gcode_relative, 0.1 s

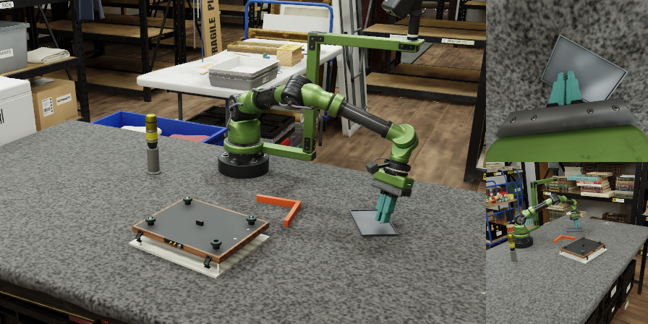R 204 515 30, 26 -11 -96, -40 -92 0, 6. Camera 1615 794 731, -84 -41 -36, -44 90 1

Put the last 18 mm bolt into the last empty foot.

G91 G1 X0.7 Y0.3 Z0.3 A-0.1 B0.0 C3.9 S0.1
